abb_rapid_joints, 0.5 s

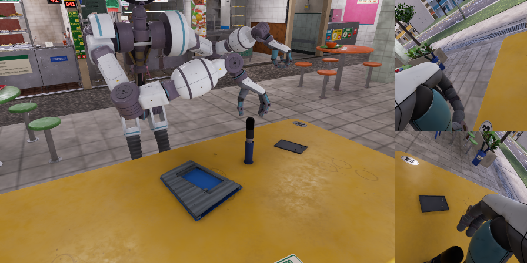R joints 81 0 -71 91 54 -75 12, 584 340 1020, 1 -6 -100, 34 94 -6, 70, tips 21 13 153, 34 103 155, 9 103 155. L joints -44 46 80 126 54 -74 35, 297 761 1123, 9 10 -99, -70 -70 -14, 0, tips 25 -51 133, 28 -65 135, 9 -55 81. Torso joints 519. Base. Camera 1529 -368 1458, -83 38 -42, 43 90 -3
T_ROB_R: MoveAbsJ [81.0,0.2,-70.7,91.5,54.4,-75.1,11.7], vmax, fine, tool0;
T_ROB_R: g_MoveTo 69.8;
T_ROB_R: Set_thumb [20.9,13.0,153.3];
T_ROB_R: Set_index [33.8,103.0,154.8];
T_ROB_R: Set_middle [9.2,103.3,154.6];
T_ROB_L: MoveAbsJ [-44.0,45.7,80.3,126.0,54.3,-73.7,35.4], vmax, fine, tool0;
T_ROB_L: g_MoveTo 0.0;
T_ROB_L: Set_thumb [24.6,-51.1,133.3];
T_ROB_L: Set_index [27.9,-64.6,134.6];
T_ROB_L: Set_middle [8.8,-55.4,81.1];
Set_torso [519.3];
Set_base [0.0,0.0,0.0];

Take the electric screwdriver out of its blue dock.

T_ROB_R: MoveAbsJ [77.4,0.7,-71.2,88.1,55.5,-72.1,8.7], vmax, fine, tool0;
T_ROB_R: g_MoveTo 70.0;
T_ROB_R: Set_thumb [21.1,13.4,153.3];
T_ROB_R: Set_index [33.8,102.4,154.8];
T_ROB_R: Set_middle [9.2,103.0,154.7];
T_ROB_L: Set_thumb [24.6,-53.9,131.7];
T_ROB_L: Set_index [28.1,-62.3,133.4];
T_ROB_L: Set_middle [8.8,-55.4,80.8];
Set_base [0.1,0.0,0.0];
